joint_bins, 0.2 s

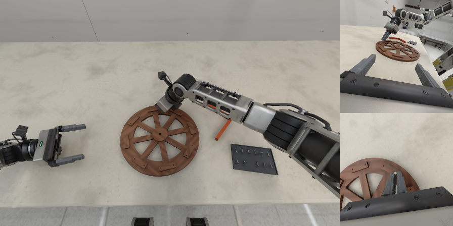R joints 51 12 -71 69 51 -54 1, 532 39 36, 31 41 -86, 79 -61 -1, 6. L joints 13 63 -53 66 -9 76 -134, 354 308 65, 27 -96 -11, -96 -27 0, 109. Torso joints 442. Base. Head 0 53. Camera 114 0 546, 60 0 -80, 0 -100 0

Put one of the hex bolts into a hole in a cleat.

128 128 128 130 127 127 130 0 128 128 128 128 128 128 128 252 128 128 128 128 128 128
